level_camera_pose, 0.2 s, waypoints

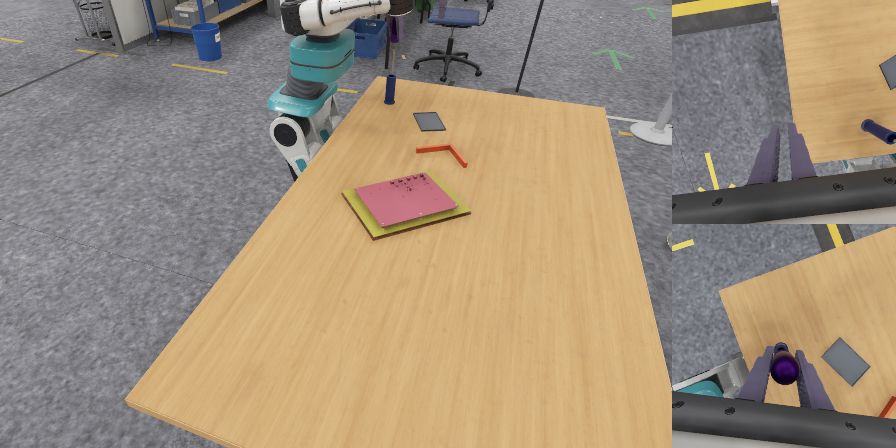R 231 509 1733, 20 96 18, 65 1 -76, 32. L 446 495 1958, 0 100 0, -34 0 -94, 13. Base. Camera 783, 0 64 76, 100 0 0
R558627683520596518565501424032 L612624739500600500466500406013 B500500500

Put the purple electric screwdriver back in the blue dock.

R558633683520596518565501424000
